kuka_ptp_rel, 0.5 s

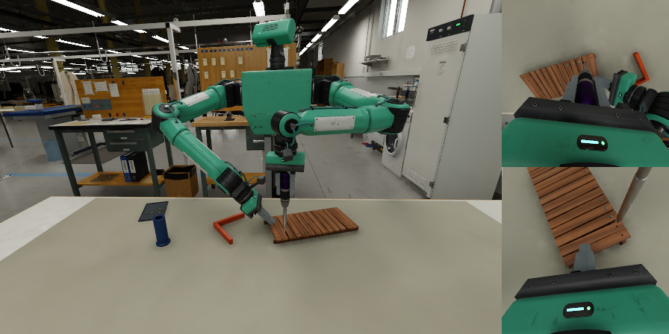R joints 81 25 -117 89 -55 27 -62, 558 23 37, -7 67 -74, 99 11 1, 0. L joints 79 25 -83 89 80 -92 60, 621 77 188, 1 0 -100, -6 -100 0, 29. Torso joints 656. Base. Camera 1316 118 515, -92 -20 -33, -19 98 -4

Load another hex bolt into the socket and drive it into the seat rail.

R: GRIP(3.5)
L: PTP_REL {A1 -0.82, A2 -0.31, A3 -0.37, A4 -0.78, A5 -0.77, A6 0.82, A7 -0.42}
L: GRIP(0.3)
